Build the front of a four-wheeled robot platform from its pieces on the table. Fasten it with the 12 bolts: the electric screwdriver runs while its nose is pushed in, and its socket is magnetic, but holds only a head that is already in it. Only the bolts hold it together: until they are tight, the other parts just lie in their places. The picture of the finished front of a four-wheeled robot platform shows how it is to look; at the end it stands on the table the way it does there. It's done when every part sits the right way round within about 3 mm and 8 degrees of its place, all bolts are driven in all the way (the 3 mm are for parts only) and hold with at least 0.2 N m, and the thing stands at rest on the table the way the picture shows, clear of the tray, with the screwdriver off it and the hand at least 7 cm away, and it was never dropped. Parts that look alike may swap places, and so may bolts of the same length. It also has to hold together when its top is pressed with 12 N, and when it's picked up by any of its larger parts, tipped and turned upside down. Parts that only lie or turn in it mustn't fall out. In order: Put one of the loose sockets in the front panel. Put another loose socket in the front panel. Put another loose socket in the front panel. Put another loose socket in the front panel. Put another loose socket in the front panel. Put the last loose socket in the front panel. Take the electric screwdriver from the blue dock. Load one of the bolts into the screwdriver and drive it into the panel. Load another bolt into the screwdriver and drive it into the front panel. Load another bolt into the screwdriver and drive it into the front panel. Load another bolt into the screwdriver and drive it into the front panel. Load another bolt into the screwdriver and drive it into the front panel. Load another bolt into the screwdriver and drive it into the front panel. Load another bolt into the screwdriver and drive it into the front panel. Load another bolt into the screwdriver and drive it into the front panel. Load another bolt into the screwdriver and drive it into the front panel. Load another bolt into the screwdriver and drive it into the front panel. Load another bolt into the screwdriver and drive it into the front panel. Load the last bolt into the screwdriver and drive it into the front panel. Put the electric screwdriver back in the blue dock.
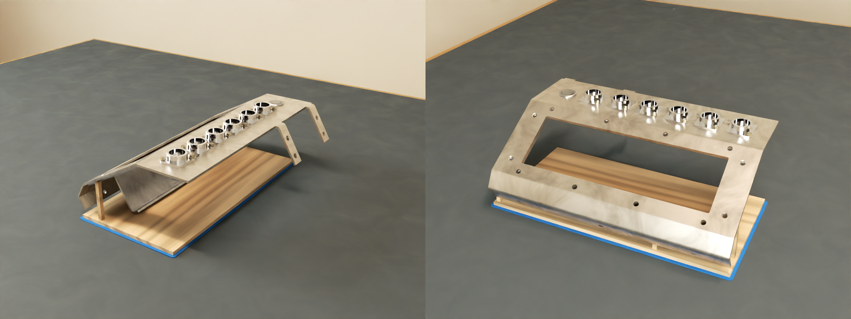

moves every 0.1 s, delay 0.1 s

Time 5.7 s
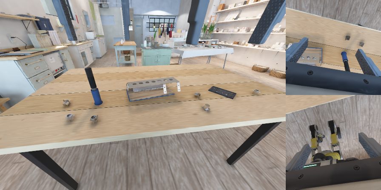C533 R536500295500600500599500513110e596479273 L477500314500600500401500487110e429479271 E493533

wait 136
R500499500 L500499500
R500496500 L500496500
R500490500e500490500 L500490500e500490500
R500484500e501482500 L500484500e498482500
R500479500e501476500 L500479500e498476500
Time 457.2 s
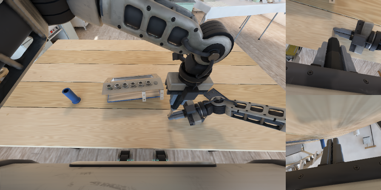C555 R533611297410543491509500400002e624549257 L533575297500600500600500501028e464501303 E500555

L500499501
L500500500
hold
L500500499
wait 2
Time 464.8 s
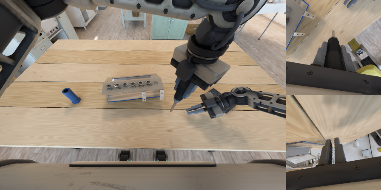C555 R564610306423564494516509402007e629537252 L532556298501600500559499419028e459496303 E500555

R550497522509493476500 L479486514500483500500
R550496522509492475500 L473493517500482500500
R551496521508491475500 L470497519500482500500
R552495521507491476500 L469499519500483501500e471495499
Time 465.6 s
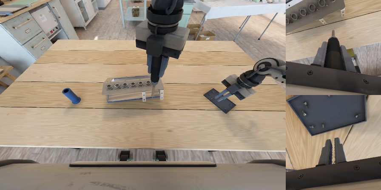C555 R608606324483598500547508412007e629533256 L509551312501600500592499460028e436493302 E500555

R543498517502494485500 L468499520500483500500
R532505514502496489500 L467499521500482500500
R521513508501497493500 L466500523500482501500
R510518503 L465499523500483501500
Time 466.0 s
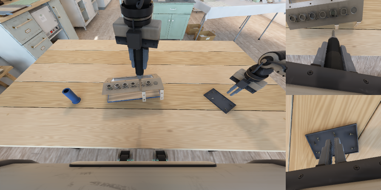C555 R625607331503600503555501416007e627534260 L495551321501600500599499485028e425494299 E500555

R503516501 L466499522500484500500
R500509500 L468499521501487500500
R499503500 L472501518500490500500
R500501500500500499500 L479502514500492500500
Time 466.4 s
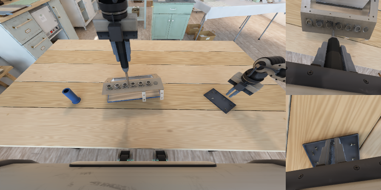C555 R626612331504600503556500417007e627536261 L482551329501600500600499505028e418495297 E500555

L486503510500495500500
L493506505
L497508502
L499506500
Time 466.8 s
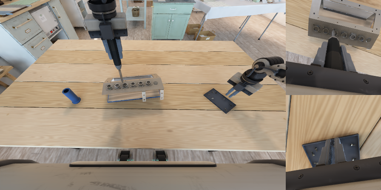C555 R626612331505600503556500417007e626536261 L476553334501600500599499513028e414497296 E500555

L500503500
hold
hold
L500499500
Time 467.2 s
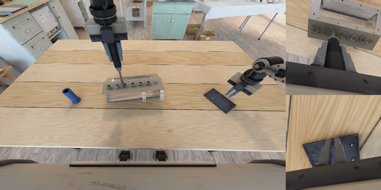C555 R626612331505600503556500417007e626536261 L475555334501600500599499513028e413498296 E500555

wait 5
L500500500
L501501500
L501502500e502497500
L500502500
L500501500
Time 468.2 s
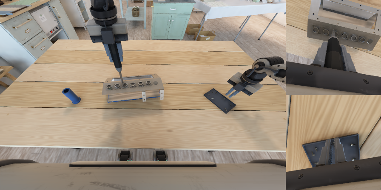C555 R626612331505600503556500417007e626536261 L476556334501600500599499513028e414498297 E500555

L500502500
hold
L500500499
hold
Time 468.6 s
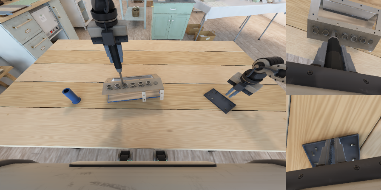C555 R626612331505600503556500417007e626536261 L476557334501600500599499513028e414498297 E500555

hold
L500499500
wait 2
L500500500500499501500
L500501500
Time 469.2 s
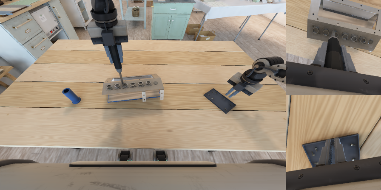C555 R626612331505600503556500417007e626536261 L475557334501600500599499513028e414498297 E500555

L500501500500500500500
hold
hold
hold
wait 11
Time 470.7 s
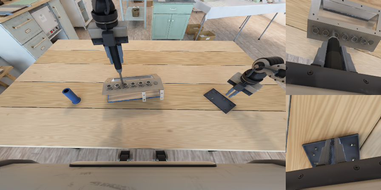C555 R626612331505600503556500417007e626536261 L475558334500600500599500513028e414498297 E500555

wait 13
L500500500
L500502500
L500503500
L500505500
L500506500
hold
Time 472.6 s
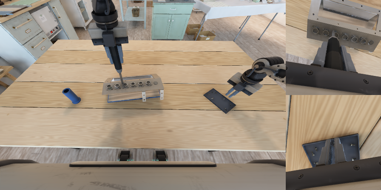C555 R626612331505600503556500417007e626536261 L475558334500600500599500513028e414499297 E500555

hold
R499501500502500498500
R498502499503500495500
R498503499505500492500
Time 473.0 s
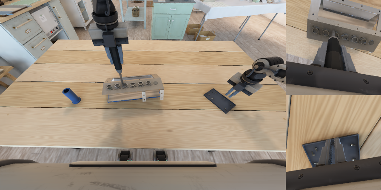C555 R626613331507600505556500417007e627536260 L475558334500600500599500513028e414499297 E500555

R499504500507500490500
R499504500508501488500 L500505500
R498504500508501488500
R498503501507500489500
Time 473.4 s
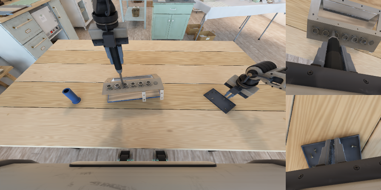C555 R625614331522596514555500416007e628535257 L475559335500600500599500513028e414499297 E500555

R499502501506500491500
R499502500505500493500e500498500
R499502500504500495500
R499502500
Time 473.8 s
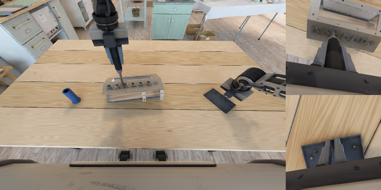C555 R625615331533592522555500416007e628536257 L475559334500600500599500513028e414499297 E500555

R500504499500500499500
R500504500
R500504500 L499504500
R500504500
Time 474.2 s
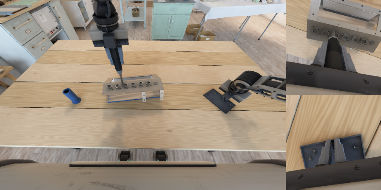C555 R625617331536590523555500416007e628536257 L475559334500600500599500513028e414499297 E500555

R500503500 L500504500
R499502500
R499502500500500500493
L500504500
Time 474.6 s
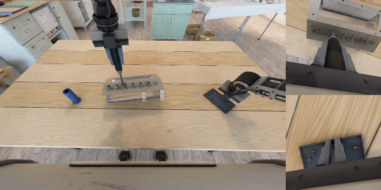C555 R625617331536590523555500416007e628536257 L475559335500600500599500513028e414499297 E500555

hold
hold
hold
L500504500
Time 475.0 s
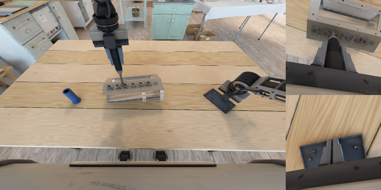C555 R625617331536590524555500416002e628536257 L475560335500600500599500513028e414499297 E500555

hold
hold
R500501500
R500496500 L500504500
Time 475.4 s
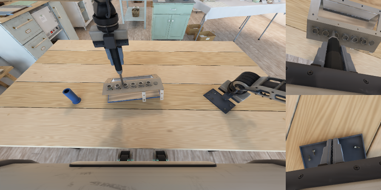C555 R625617331536590524555500416002e628536257 L475560335500600500599500513028e414499297 E500555

R501490500
R501486500
R501489500
R500494501
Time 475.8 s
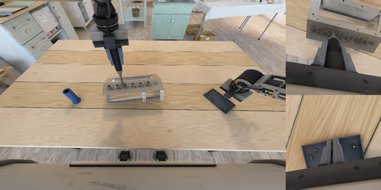C555 R625613331536590523555500416002e628535256 L475560335500600500599500514028e414499297 E500555

hold
L500502500
R500500500 L500501500
L500499500
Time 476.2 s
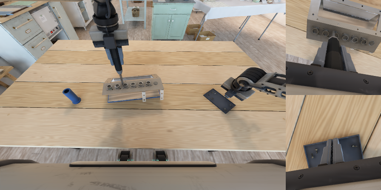C555 R625612331536590523555500416002e628535256 L475560335500600500599500513028e414499297 E500555

L500499500
hold
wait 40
R500499500 L500499500
R498493500500500501500 L500494499
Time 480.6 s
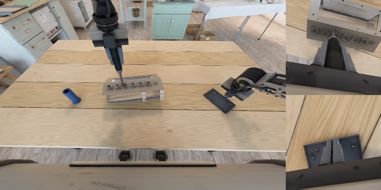C555 R625612331536590523555500416002e628535256 L475559334500600500599500513028e414499297 E500555

R495486499 L500488499
R484488494499501506500 L502483498500499500500
R470496489499503512500 L506485496
R459502485498505518500 L516491490500499500500
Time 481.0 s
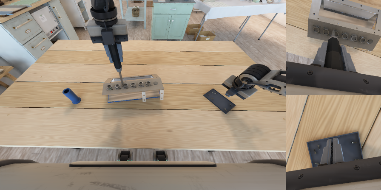C555 R622608330532592523554502416002e629533254 L476555334500600500599500514028e414498296 E500555

R452504481497506522500 L526497483500498500500
R449505478496507526500 L534499478
R448505477495507528500 L540499475500498500500
R448504477493507529500 L542499472500497500500
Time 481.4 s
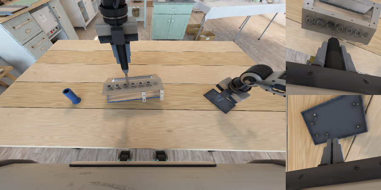C555 R599610321500599517542515411002e630532250 L488553326500600500599500516028e423494299 E500555

R448503478492507529500 L542499471500496500500
R448503479491508529500 L541500472500496500500
R448502480490508529500 L543500473500497500500
R448502480489506528500 L543499473500497499500
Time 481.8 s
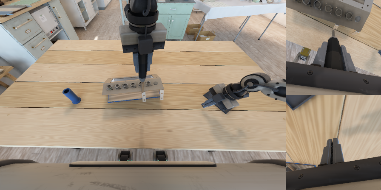C555 R580611312465593508527518405002e630532249 L504554316499600500598501521028e434492301 E500555

R448502480488505527500 L542498472500496499500e539492497
R450502480488505525500e496512509 L541499472500496500500
R452501481489504522500 L541502473500497500500
R458500484491503517500 L534514478500497499500
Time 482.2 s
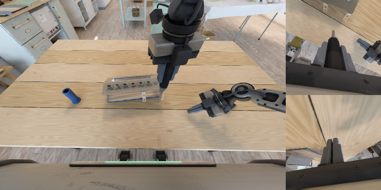C555 R558612303432573497513509401002e629537251 L522553304499600500596501526028e451488300 E500555

R464500487493502512500 L524528485500497499500
R469499491496501507500 L512533493500498500500
R472499494 L505531499500498500500
R476500496 L501523500
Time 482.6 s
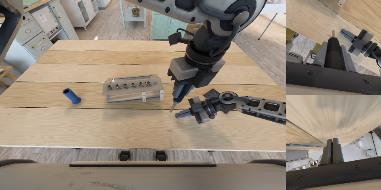C555 R542612298419559493509501400002e627543255 L533564297500600500595500530028e463492300 E500555

R481500498 L500516500
R489500498 L499511499
L499509499
R500500500 L500506499
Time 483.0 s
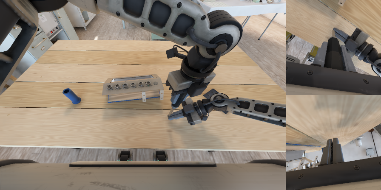C555 R534612297419558493509500400002e625545258 L533572297500600500595500532028e464496301 E500555

L500502500
hold
hold
hold
hold
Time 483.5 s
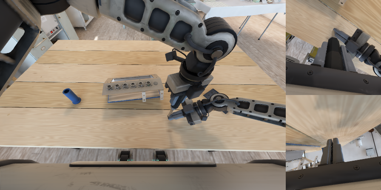C555 R534612297419558493509500400002e625545258 L533574297500600500595500531028e465497302 E500555

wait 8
L500502499
L500504498
L500504499
L500503500
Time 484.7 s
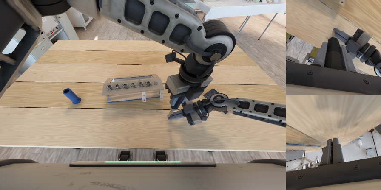C555 R534612297419558493509500400002e625545258 L533575296500600500595500531028e465497302 E500555

L500502501
L500501500
hold
L499500499
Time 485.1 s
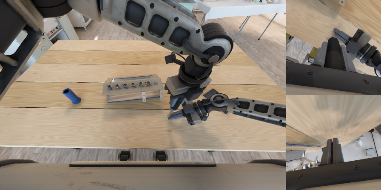C555 R534612297419559493509500400002e625545258 L533576297500600500595500531028e465497302 E500555

L500500499
hold
hold
L500500500
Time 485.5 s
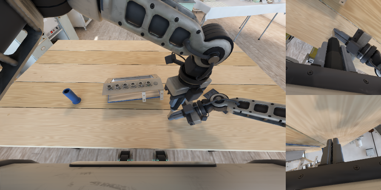C555 R534612297419559493509500400002e625546258 L533576296500600500595500531028e465497302 E500555

hold
R500499500500500501500 L500501500
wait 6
L500499500
L500498500
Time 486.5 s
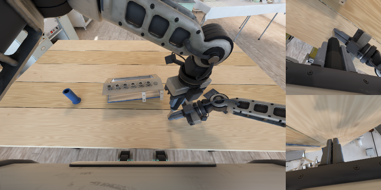C555 R534612296419558493509500400002e625546258 L533576296500600500595500531028e465497302 E500555

hold
L499500499
hold
L500500500
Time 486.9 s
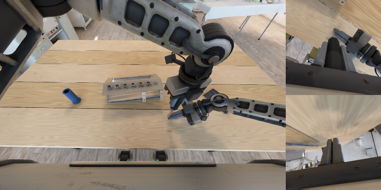C555 R534612296419558493509500400002e625546257 L533576296500600501595500531028e465497302 E500555

L500500501
L500500501
hold
L499501500
hold
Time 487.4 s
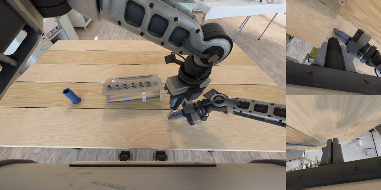C555 R534612297419558493509500400002e625546258 L533576297500600500595500531028e465497302 E500555

L500501499
hold
hold
hold
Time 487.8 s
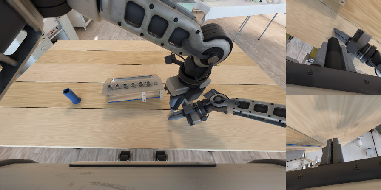C555 R534612296419558493509500400002e625546258 L533576296500600500595500531028e465497302 E500555

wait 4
L499499500
L499498500
L500499500
L501500499
L501500500
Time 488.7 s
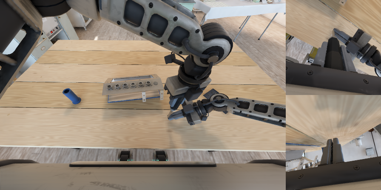C555 R534612297419558493509500400002e625546257 L533576296500600500595500531028e465497302 E500555

L500500501
L499500501
hold
L499501499
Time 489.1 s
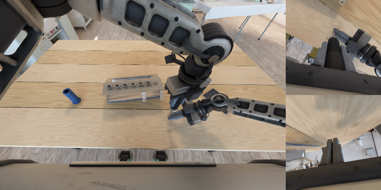C555 R534612297419558493509500400002e625546257 L533576297500600500595500531028e465497302 E500555

hold
hold
L500500500
hold
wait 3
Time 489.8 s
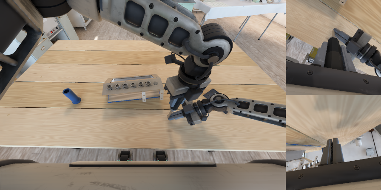C555 R534612296419558493509500400002e625546258 L533576296500600500595500531028e465497302 E500555

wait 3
L500498500
hold
L501499499
L501500500
L500500501
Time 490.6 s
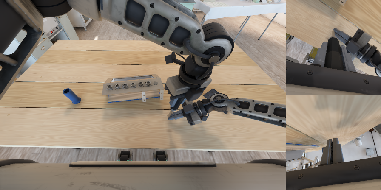C555 R534612296419558493509500400002e625546257 L533576296500600501595500531028e465497302 E500555

L499500501
L498500500
L499500499
hold
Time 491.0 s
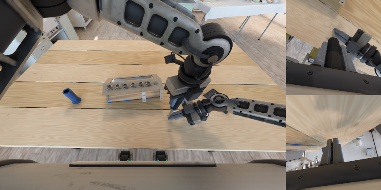C555 R534612297419558493509500400002e625546257 L533576297500600500595500531028e465497302 E500555

L500501500
hold
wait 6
L500500500500503501500
L500498500500509501500
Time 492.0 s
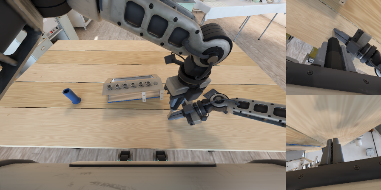C555 R534612296419558493509500400002e625546258 L533576297500600500595500531028e465498302 E500555

L500498500500513500500
L500499499500515500500
L500500499500515500500
L500501500500515500500
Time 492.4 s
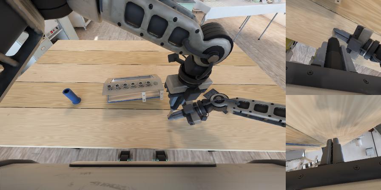C555 R534612297419558493509500400002e625546257 L533575296500600500599500515028e465498302 E500555

L500501500500515500500
L500500500500515500500
L500500500500515500500
L500500500500515500500
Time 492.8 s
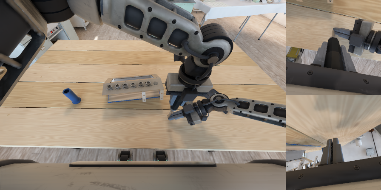C555 R534612297419558493509500400002e625546257 L533576296500600501599500490028e464500303 E500555

L500500500500515500500
L500500500500515500500
L500500500500515500500
L500500500500515500500
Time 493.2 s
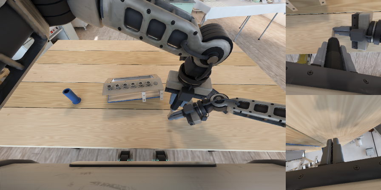C555 R534612297419558493509500400002e625546257 L533576296500600501595500470028e464501304 E500555

L500499500500512500500
L500499500
hold
hold
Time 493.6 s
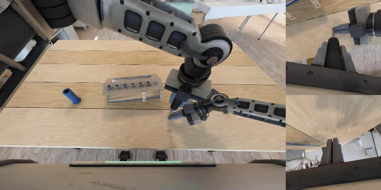C555 R534612297419558493509500400002e625546257 L533576296500600501589500455028e464502304 E500555

hold
L500499501
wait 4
L500499500500501500500
L500499500500507500500
